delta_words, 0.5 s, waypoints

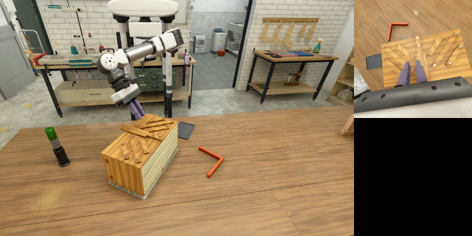R -141 376 608, 49 85 -19, -37 1 -93, 15. Base. Camera 1380, 1 54 84, 100 -2 0

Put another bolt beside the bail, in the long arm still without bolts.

R right 119 down 11 away 137 tipaway 16 cw 2 tipleft 30 close 1 B500500500
